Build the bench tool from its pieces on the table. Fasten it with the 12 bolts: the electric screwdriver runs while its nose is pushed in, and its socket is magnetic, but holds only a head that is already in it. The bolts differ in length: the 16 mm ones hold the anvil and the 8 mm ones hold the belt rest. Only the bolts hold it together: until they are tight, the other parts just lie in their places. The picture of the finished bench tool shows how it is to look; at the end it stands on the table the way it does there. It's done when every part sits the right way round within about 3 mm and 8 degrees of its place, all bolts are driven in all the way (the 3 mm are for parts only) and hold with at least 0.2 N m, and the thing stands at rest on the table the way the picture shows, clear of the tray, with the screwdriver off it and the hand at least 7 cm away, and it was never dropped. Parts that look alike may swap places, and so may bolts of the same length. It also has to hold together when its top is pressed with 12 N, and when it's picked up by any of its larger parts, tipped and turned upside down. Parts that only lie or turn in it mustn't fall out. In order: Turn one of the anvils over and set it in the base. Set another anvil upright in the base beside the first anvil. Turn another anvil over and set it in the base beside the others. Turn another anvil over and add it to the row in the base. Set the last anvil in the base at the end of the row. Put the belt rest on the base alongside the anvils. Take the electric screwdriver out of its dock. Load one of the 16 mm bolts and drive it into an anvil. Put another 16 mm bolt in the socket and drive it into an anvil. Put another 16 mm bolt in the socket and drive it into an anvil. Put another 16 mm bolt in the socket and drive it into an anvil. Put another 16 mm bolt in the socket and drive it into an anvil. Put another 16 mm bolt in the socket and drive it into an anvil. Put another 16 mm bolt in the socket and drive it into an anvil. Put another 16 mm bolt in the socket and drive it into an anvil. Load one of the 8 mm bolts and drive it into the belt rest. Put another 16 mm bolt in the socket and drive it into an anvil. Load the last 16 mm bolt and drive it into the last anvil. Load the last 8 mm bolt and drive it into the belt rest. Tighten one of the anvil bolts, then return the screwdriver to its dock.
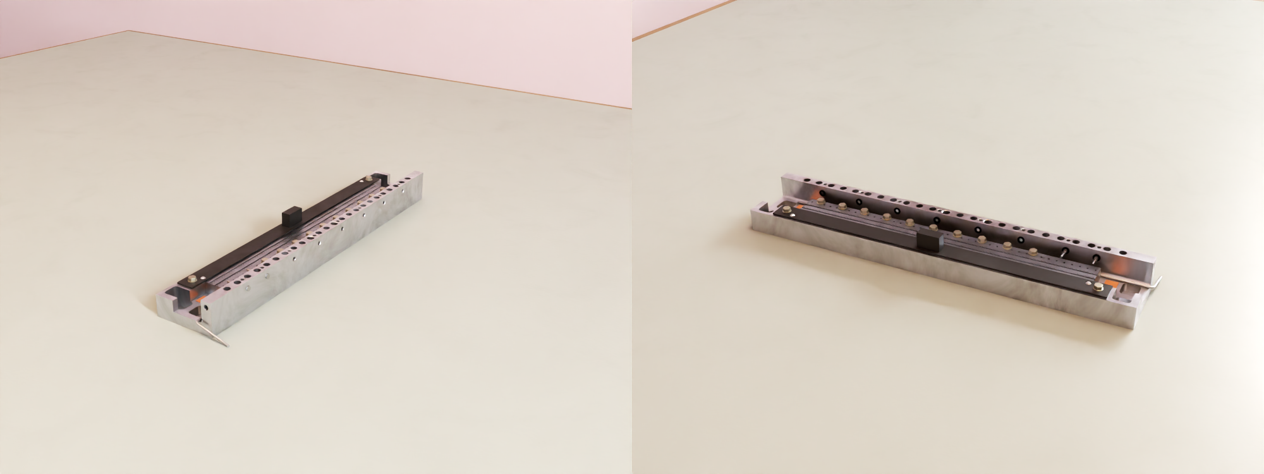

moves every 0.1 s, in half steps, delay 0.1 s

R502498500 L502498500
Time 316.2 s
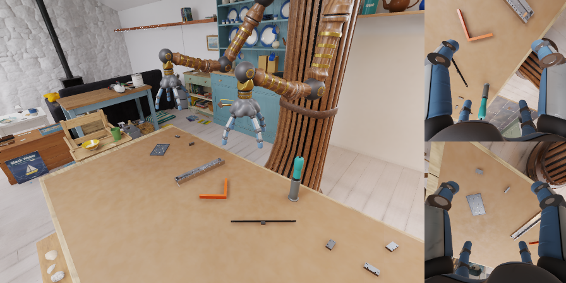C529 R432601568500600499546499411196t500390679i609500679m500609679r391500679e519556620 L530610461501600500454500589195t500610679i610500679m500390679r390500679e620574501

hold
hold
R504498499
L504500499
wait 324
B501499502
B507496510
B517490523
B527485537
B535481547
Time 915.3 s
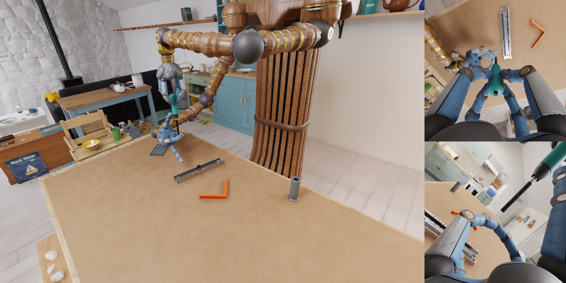C529 R442630501562481424422497438000t500493663i640500662m500508663r360500662e484612607 L446574502498600498591501459029t500525678i523500678m499476678r474501678e532514441

Lt496468479
Lt496468479
Lt496468479
Lt496468479
Lt496468479
Lt496468479
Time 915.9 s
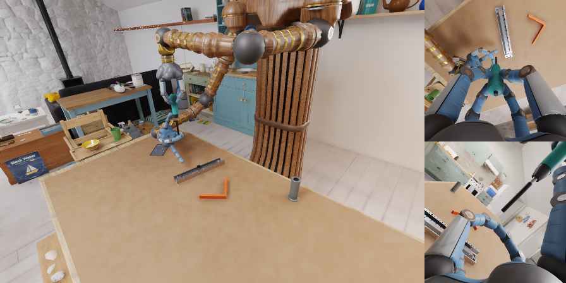C529 R443631501562481424422497438000t500493663i640500662m500508663r360500662e484612607 L446575501498600498587501451029t500525678i523500678m499476678r474501678e532515441

Lt496468479
Lt496468479
Lt496468479
Lt496468479
Lt496468479
Lt495468479
Lt495468479
Lt495468479
Lt495468479m502542469
Lt495468479
Lt495468479
Lt495468479
Lt495468479
Lt495468479
Lt495468479
Lt495468479
Lt495468479i463503474
Lt495468479
Lt495468479r542501471
Lt495468479
Lt495468479
Lt495468479
Lt495468479
Lt495468479
Lt495468479
R506496499 Lt495468479
R510492498 Lt495468479
R512488498 Lt495468479
R514486497500500502500 Lt495468479
R514486497 Lt495468479
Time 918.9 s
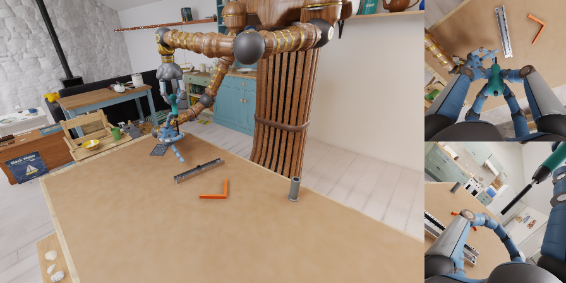C529 R444630500562481424422497438000t500493663i640500662m500508663r360500662e485613607 L446575501498600498587501451029t500525678i523500678m499476678r474501678e532515441

R513488495 Lt495468479
R511488496 Lt495468479
R507488496 Lt495468479
R506488499 Lt495468479
R504490499 Lt495468479
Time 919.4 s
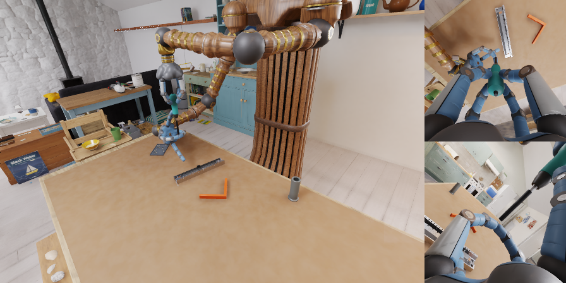C529 R446627499562481424422497437000t500493663i640500662m500508663r360500662e488614608 L446575501498600498587501451029t500525678i523500678m499476678r474501678e532515441

R504490499 Lt495468479
R504490501 Lt495468479
R504492501 Lt495468479
R502492500 Lt495468479
R502492500 Lt495468479
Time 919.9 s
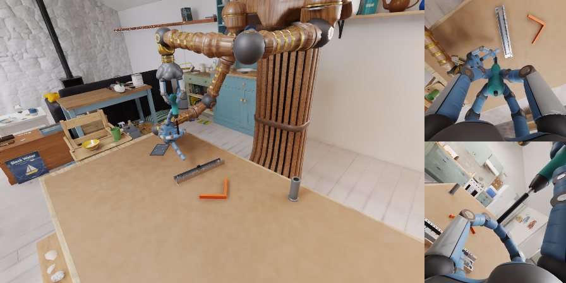C529 R446625499562481424422497437000t500493663i640500662m500508663r360500662e489614608 L446575501498600498587501451029t500525678i523500678m499476678r474501678e532515441

Lt495468479
Lt495468479
Lt495468479
Lt495468479
Lt495468479
R504498499 Lt495468479m503542469
R502502500 Lt495468479
R502506502 Lt495468479
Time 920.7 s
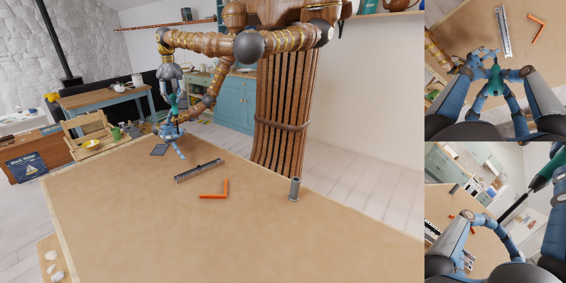C529 R446624499562481424422497437000t500493663i640500662m500508663r360500662e488614608 L446574501498600498587501451029t500525678i523500678m499476678r474501678e532515441

R504508501 Lt495468479m502542469r542501470
R506508501 Lt495468479
Lt495468479
Lt495468479
Lt495468479
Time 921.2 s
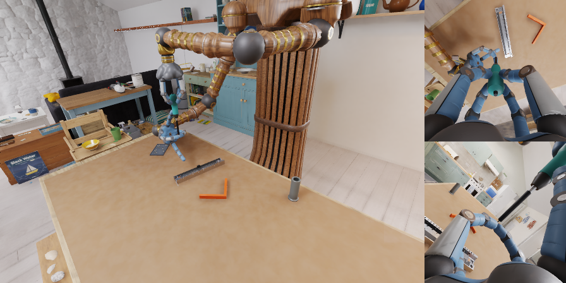C529 R446626499562481424422497438000t500493663i640500662m500508663r360500662e488614607 L446575501498600498587501451029t500525678i524501678m500476678r474500678e532515441

Lt495468479
Lt496468479
Lt496468479
Lt496468479
Lt496468479
Lt496468479
Lt496468479
Lt496468479
Lt496468479i463502474
Lt496468479r542502470
Lt496468479
Lt496468479
Lt496468479m501542469
Lt496468479
Lt496468479
Lt496468479r542501471
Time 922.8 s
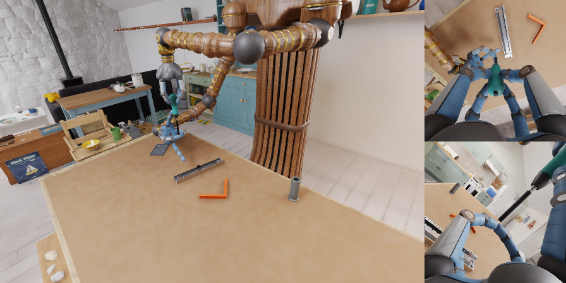C529 R446626499562481424422497437000t500493663i640500662m500508663r360500662e488614607 L446575501498600498587501451029t500525678i523500678m499476678r474501678e532515441

Lt496468479r541501471
Lt496468479
Lt496468479r542501471
Lt496468479
Lt496468479
Lt496468479
Lt496468479m502542469
Lt496468479
Lt496468479
Lt496468479
Lt496468479
Lt496468479
Lt496468479
Lt495468479
Lt495468479
Lt495468479
Lt495468479
Lt495468479
Lt495468479
Lt495468479
Rm500499500 Lt495468479
Rt500499500m500501500 Lt495468479
Lt495468479
Rt500498500m500502500 Lt495468479
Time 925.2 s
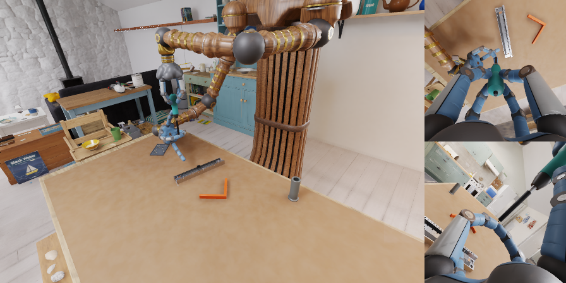C529 R446626499562481424422497437000t500493663i640500662m500508663r360500662e488614607 L446575501498600498587501451029t500525678i523500678m499476678r474501678e532515441

R502498500t500497500m500503500 Lt495468479
Rt500497500m500503500 Lt495468479
Ri502500499r498500499 Lt495468479
Ri504500497r496500497 Lt495468479i463503474
R503500503i504500497r496500497 Lt495468479
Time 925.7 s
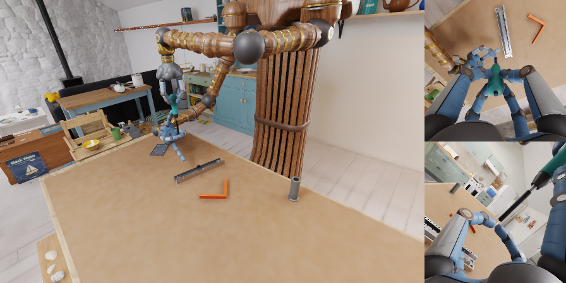C529 R446627499562481424422497437004t500489663i642500661m500512663r358500661e488614607 L446575501498600498587501451029t500525678i523500678m499476678r474501678e532515441

R500502508i503500497r497500497 Lt495468479
R495502513 Lt495468479
R491502516i502500499r498500499 Lt495468479
R485504524 Lt495468479
R476506534e470482511 Lt495468479
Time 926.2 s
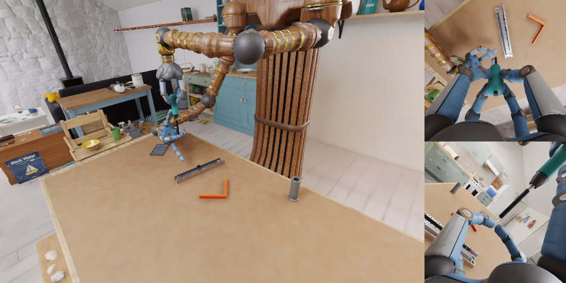C529 R444628502562481424422497438004t500489663i646500658m500512663r354500657e487613608 L446575501498600498587501451029t500525678i523500678m499476678r474501678e532515441

R477510538511498494500 L509506496500502500500t495468479
R482516539527494482500 L516520488502504500500t495468479
R496522529538494469500 L526536478502504500500t495468479
R508524517545494464500 L533546471502504500500t495468479
R514526507547494463500e494494518 L536556468502506500500t495468479
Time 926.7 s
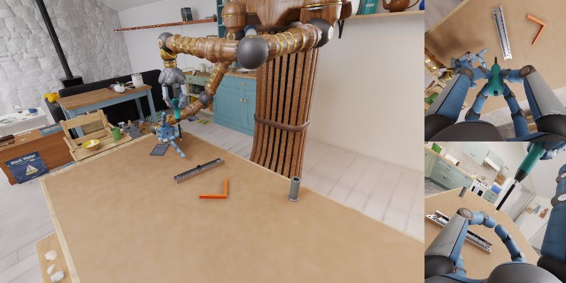C529 R439633511562487422426524437004t500489663i646500658m500512663r354500658e484611612 L450581498498600499586501449029t500525678i523500678m499476678r474501678e535518438

R513524505544494466500 L538564467502506498500t495468479
R512520508538496469500 L540570467502506498500t495468479
R509518506531498475500 L540572469502508498500t495468479e537542472
R509512502525498482500 L538568469t495468479m503542469
R509508502518498488500 L531560475t495468479
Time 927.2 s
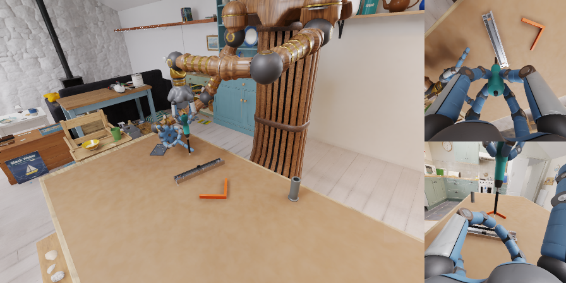C529 R441640512563498422441565451004t500489663i646500658m500512663r354500658e485611616 L460600489500600501582501443029t500525678i523500678m499476678r474501678e545530429

R507502503510500492500 L524552480500502500500t495468479
L520544488t495468479m502542469e517522492
L512534491t495468479r542501470
L509528494t495468479
L508526498t495468479
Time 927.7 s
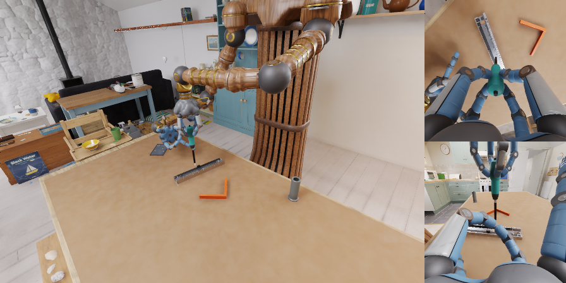C529 R442641513563500422445571456004t500489663i646500658m500512663r354500658e485611617 L464614485500600501582501442029t500525678i523501678m500476678r474500678e551538426

L504524499t495468479
L502520500t496468479
L502516502t496468479
L502508500t496468479
Lt496468479
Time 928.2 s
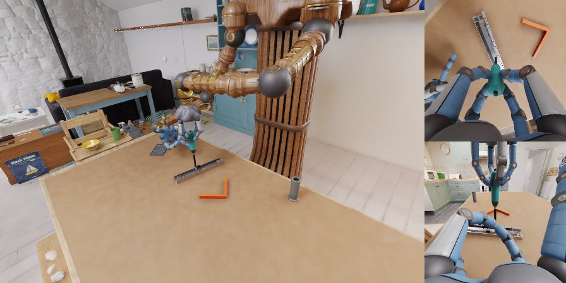C529 R442641513563500422445571456004t500489663i646500658m500512663r354500658e485611617 L464620485500600501582501443029t500525678i523501678m500476678r474500678e551542427

L504496499t496468479
Lt496468479
Lt496468479
Lt496468479
Lt496468479
Lt496468479
Lt496468479
Lt496468479m501542469
